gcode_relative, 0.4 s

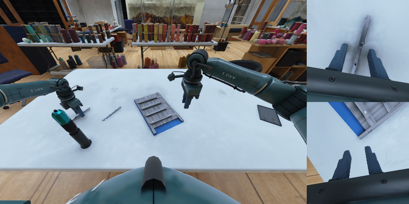R 480 -156 153, -1 0 -100, 100 0 -1, 30. L 535 457 17, 0 0 -100, -48 -88 0, 42. Base. Head 0 42. Camera 113 0 492, 74 0 -67, 0 -100 0

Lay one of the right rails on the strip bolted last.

T2 G91 G1 X-1.3 Y-0.1 Z1.0 A0.0 B0.0 C0.0 S3.8
